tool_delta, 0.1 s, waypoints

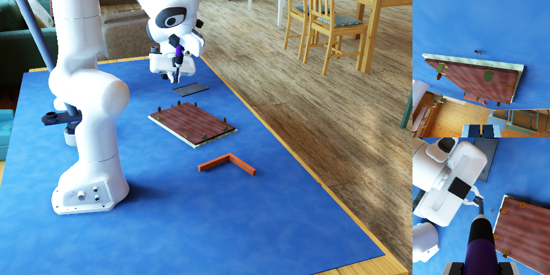R -107 480 1569, -16 87 47, 74 42 -53, 31. L -145 654 1676, 14 69 -71, 87 25 42, 2. Camera 758, -1 49 87, 100 2 0

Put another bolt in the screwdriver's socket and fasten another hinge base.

R500500499500500500469 L498502499495500521498
